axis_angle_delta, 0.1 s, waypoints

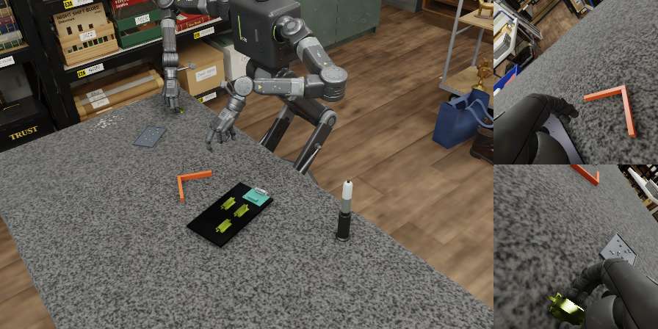R 359 -228 16, 0 0 -100, 62 78 0, 31, tips 15 24 125, 24 70 126, 6 70 126, -10 40 66, -21 39 59. L 478 330 172, 0 0 -100, -100 1 0, 87, tips 15 4 124, 24 -98 126, 6 -98 125, -10 -41 66, -21 -40 59. Base. Camera 1219 1528 1155, -46 -65 -61, -79 61 -5

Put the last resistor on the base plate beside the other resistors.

right position: 0.0 0.0 -0.1; gripper: 2.3; thumb: 0.0 0.7 0.0; index: 0.0 -0.6 0.0; middle: 0.0 -0.6 0.0; ring: 0.0 0.0 0.0; little: 0.0 0.0 0.0
left position: 0.0 0.0 0.0; rotation: -0.15 0.25 -0.96 0.5; gripper: 8.7; thumb: 0.0 0.0 0.0; middle: 0.0 0.0 0.0; ring: 0.0 0.0 -0.1; little: -0.1 0.0 -0.1
base: 0.0 0.0 0.0
